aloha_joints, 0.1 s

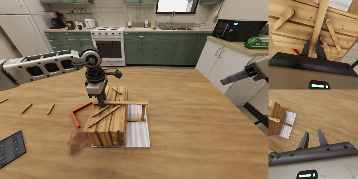R joints 77 86 -54 116 -81 77 2, 430 -334 290, 49 28 -82, 50 -87 0, 31. L joints 90 40 -87 103 -90 93 -26, 440 153 159, 0 1 -100, -100 -2 0, 23. Torso joints 357. Base. Camera 126 2 482, 78 2 -62, 2 -100 0
[1.569, 0.701, -1.512, 1.800, -1.566, 1.631, -0.454, 0.21, 1.349, 1.497, -0.940, 2.029, -1.420, 1.338, 0.033, 0.28, 0.357, 0.000, 0.000, 0.000]

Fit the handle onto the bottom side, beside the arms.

[1.566, 0.701, -1.514, 1.798, -1.568, 1.627, -0.456, 0.00, 1.349, 1.495, -0.940, 2.027, -1.421, 1.339, 0.033, 0.28, 0.357, 0.000, 0.000, 0.000]
